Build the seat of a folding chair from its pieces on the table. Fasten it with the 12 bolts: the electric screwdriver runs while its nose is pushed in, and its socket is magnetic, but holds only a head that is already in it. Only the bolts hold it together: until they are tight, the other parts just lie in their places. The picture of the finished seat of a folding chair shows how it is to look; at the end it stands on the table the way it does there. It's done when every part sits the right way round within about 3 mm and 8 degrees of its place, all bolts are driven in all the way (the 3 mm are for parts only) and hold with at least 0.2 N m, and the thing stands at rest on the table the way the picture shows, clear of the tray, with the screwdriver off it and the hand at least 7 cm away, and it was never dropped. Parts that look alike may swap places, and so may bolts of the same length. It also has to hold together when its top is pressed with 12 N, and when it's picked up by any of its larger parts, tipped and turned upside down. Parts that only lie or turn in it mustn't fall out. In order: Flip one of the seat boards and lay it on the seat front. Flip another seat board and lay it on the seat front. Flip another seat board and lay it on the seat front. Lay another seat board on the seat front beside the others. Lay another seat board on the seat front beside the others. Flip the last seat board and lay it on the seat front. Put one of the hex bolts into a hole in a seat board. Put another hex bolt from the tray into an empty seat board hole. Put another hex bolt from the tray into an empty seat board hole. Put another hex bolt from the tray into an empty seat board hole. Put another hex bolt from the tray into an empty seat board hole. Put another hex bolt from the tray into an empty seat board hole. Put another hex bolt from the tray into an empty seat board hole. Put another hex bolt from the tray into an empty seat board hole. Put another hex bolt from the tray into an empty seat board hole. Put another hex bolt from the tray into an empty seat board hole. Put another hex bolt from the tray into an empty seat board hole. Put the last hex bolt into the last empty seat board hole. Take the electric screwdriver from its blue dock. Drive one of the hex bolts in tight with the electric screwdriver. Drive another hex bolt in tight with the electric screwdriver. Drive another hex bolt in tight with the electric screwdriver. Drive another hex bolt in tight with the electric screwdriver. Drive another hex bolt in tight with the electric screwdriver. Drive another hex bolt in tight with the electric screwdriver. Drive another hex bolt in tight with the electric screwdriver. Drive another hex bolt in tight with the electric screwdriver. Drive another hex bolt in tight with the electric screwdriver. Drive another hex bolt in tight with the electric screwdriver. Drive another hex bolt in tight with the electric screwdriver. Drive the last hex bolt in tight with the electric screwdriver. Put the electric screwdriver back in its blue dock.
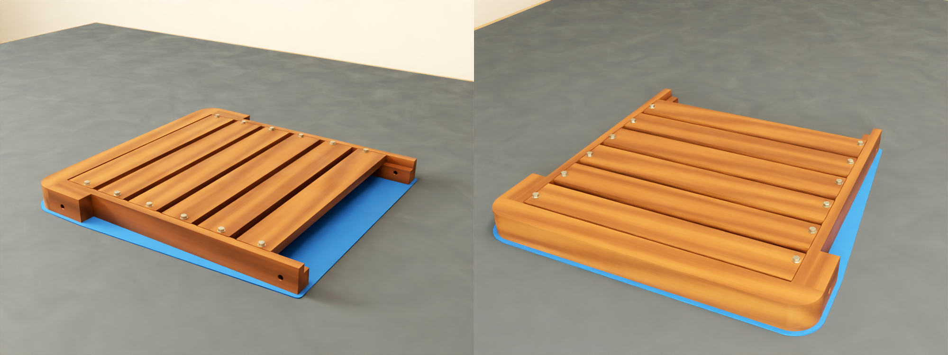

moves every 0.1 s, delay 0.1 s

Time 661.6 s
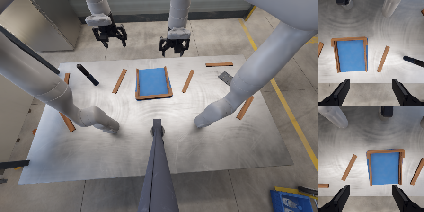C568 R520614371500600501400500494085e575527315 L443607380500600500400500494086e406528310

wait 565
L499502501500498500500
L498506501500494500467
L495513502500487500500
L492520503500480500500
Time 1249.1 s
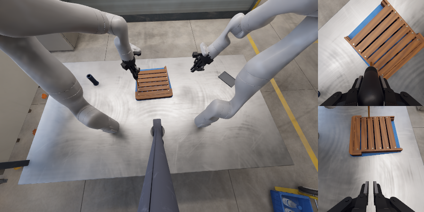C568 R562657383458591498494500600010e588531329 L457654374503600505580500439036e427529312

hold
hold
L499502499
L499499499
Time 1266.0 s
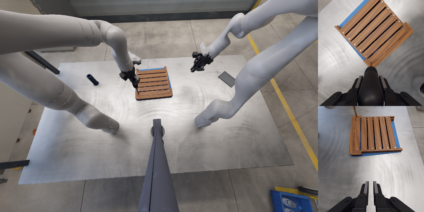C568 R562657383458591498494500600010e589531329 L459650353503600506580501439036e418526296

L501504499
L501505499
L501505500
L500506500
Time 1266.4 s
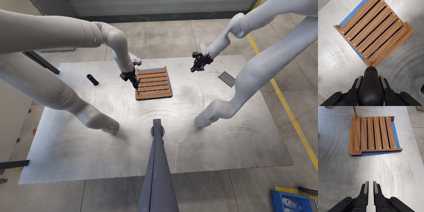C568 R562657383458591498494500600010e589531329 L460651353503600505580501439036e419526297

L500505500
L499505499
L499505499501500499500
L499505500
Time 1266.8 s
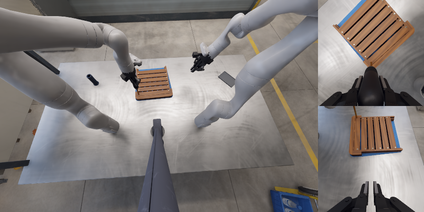C568 R562657383458591498494500600010e589531329 L460652353503600506580501439036e419526297

hold
L500505500
hold
hold
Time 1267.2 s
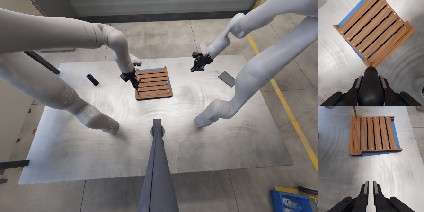C568 R562657383458591498494500600010e588531329 L460653353503600505580501440036e420526297

L500505499
L500506499
L500506500
hold
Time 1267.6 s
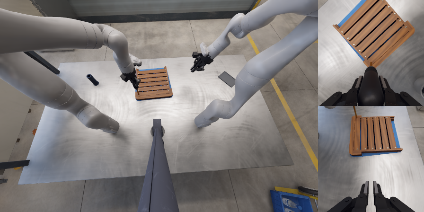C568 R562657383458591498494500600010e588531329 L460653353503600506580501440036e420526297

hold
hold
hold
hold
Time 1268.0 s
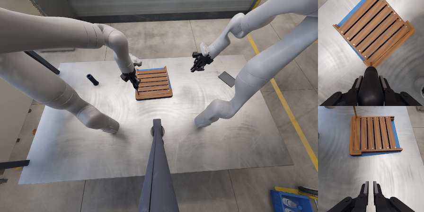C568 R562657383458591498494500600010e588531329 L460653353503600506580501440036e420526298

hold
hold
L499506499
hold
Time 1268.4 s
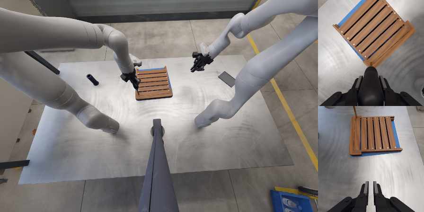C568 R562657383458591498494500600010e588531329 L460653353503600506580501440036e420526297

hold
hold
hold
hold
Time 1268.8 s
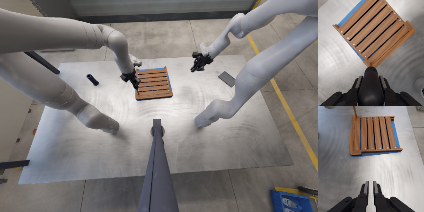C568 R562657383458591498494500600010e588531329 L459653353503600506580501439036e420526297

hold
L500506500
hold
hold
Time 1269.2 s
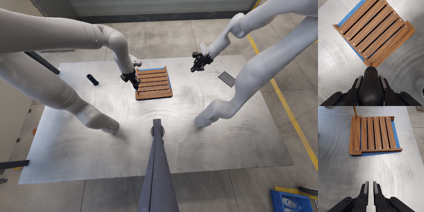C568 R562657383458591498494500600010e588531329 L460653353503600506580501440036e420526298

hold
hold
L499506500
hold
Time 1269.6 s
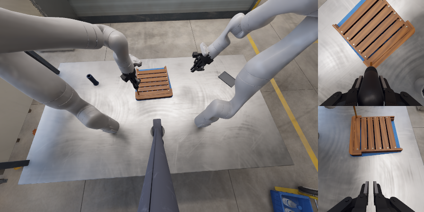C568 R562657383458591498494500600010e588531329 L460653353503600506580501439036e420526298

L500506499
L500506499
hold
hold
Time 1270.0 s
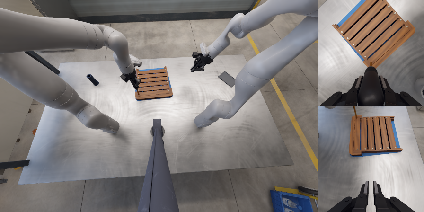C568 R562657383458591498494500600010e588531329 L460654353503600506580501440036e420526298

hold
L499506500
hold
hold
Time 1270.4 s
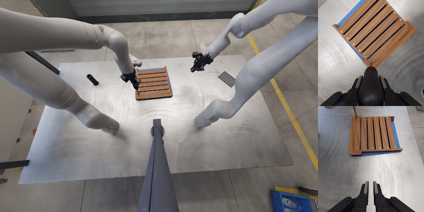C568 R562657383458591498494500600010e588531329 L459654353503600506580501439036e420526298

hold
L500506499
hold
hold
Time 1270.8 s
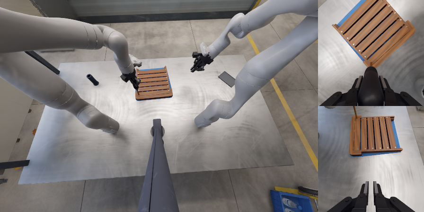C568 R562657383458591498494500600010e588531329 L460654353503600506580501440036e420526298

hold
L499506500
hold
L500507500
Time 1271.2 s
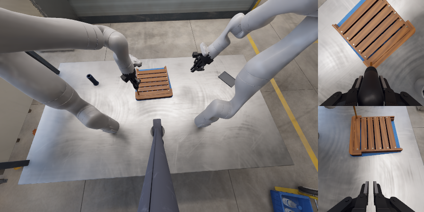C568 R562657383458591498494500600010e588531329 L459654353503600506580501439036e420526298

hold
hold
L499506499
hold
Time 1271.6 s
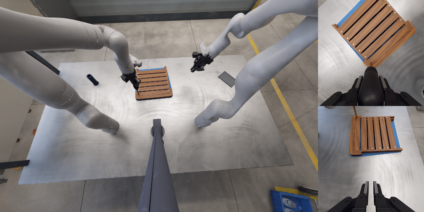C568 R562657383458591498494500600010e588531329 L460654353503600506580501440036e420526298

hold
hold
hold
hold
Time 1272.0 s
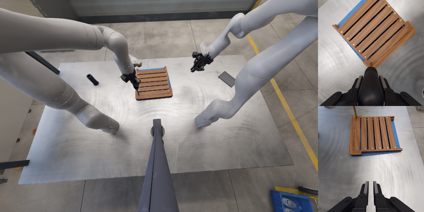C568 R562657383458591498494500600010e588531329 L460654353504600506580501440036e420526298

hold
hold
L499502499
L499499499
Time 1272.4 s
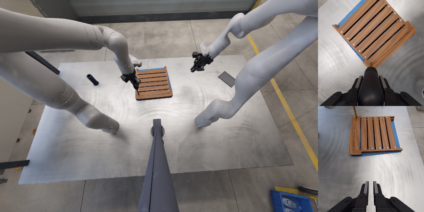C568 R562657383458591498494500600010e588531329 L460654353504600506580501440036e420526298

L500493499
L504490500
L516489501
L530491505
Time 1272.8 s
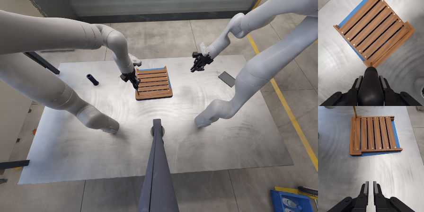C568 R562657383458591498494500600010e589531329 L461651353504600506580501440036e419526297

L539496506
L544497508e527504518
L546499507
L546499508
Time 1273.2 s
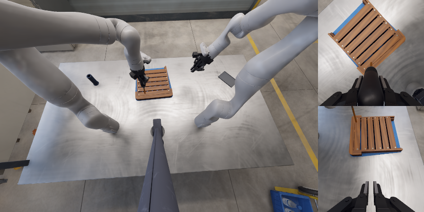C568 R562657383458591498494500600010e588531329 L475650355503600506580501439036e427527303

L545500507
L546499507
L546499507
L545498507
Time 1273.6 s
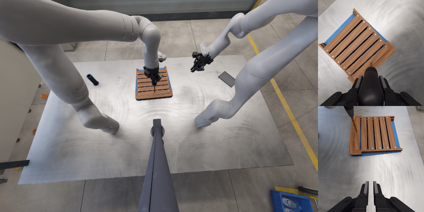C568 R562657383458591498494500600010e588531329 L497650358503600506580501439036e443532312

L545499508
L544499508
L536500505
L525500503
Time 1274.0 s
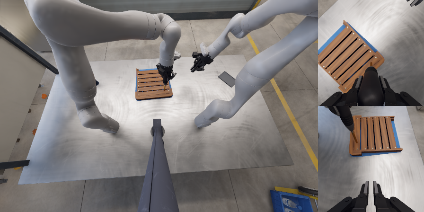C568 R562657383458591498494500600010e588531329 L514650361503600506580501440036e453537317

L513500502
hold
hold
hold
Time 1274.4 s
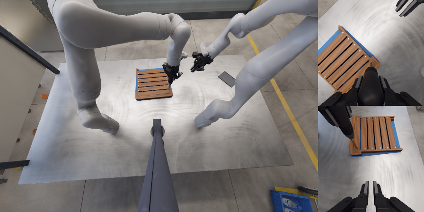C568 R562657383458591498494500600010e589531329 L521650362503600506580501439036e457539318

hold
hold
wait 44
L500501499
L500504499501500499500
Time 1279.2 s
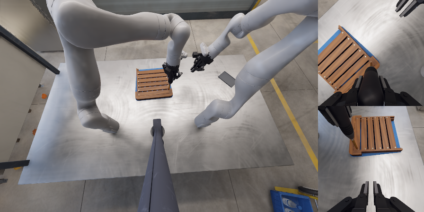C568 R562657383458591498494500600010e589531329 L521650362504600506580501439036e457539318

L500506499
L500505499
L500506499
L500505500
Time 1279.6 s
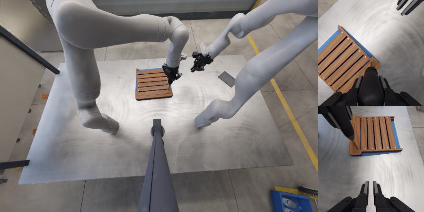C568 R562657383458591498494500600010e589531329 L520652362504600507580501439036e457539318

L500506500
L500506500
L500506500
L500506500
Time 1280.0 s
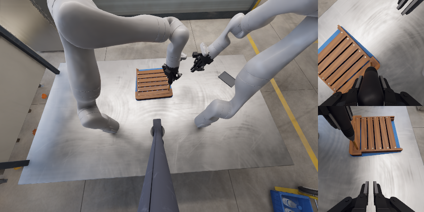C568 R562657383458591498494500600010e589531329 L520652362504600507580501439036e457539318

L500507500
hold
hold
hold
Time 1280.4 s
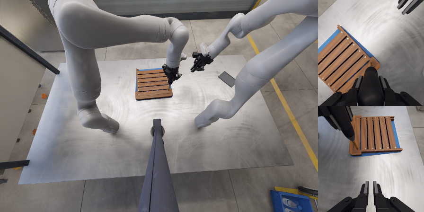C568 R562657383458591498494500600010e589531329 L521653362504600507580501439036e458540319

L500506499
hold
L500506500
hold
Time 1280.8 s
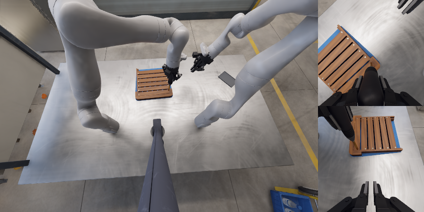C568 R562657383458591498494500600010e589531329 L520653362504600507580501439036e458539318

hold
hold
L500506500
hold
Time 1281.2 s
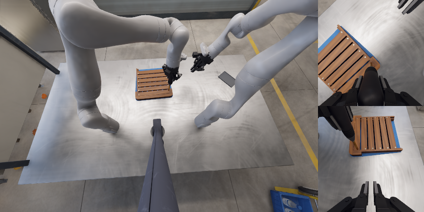C568 R562657383458591498494500600010e589531329 L521653362504600507580501439036e458540319

L500506500
hold
L500507500
hold
